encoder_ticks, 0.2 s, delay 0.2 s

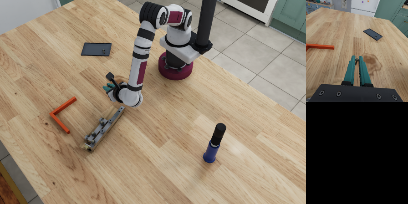R joints -19 50 102 -77 85 -56, 359 -67 92, -10 -84 -54, -99 6 8, 11. Camera 710 585 940, -41 -43 -80, -72 69 0
1828,2621,3211,1172,3021,1405,11

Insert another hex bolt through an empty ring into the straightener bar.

1714,2836,2870,1008,3367,1173,7
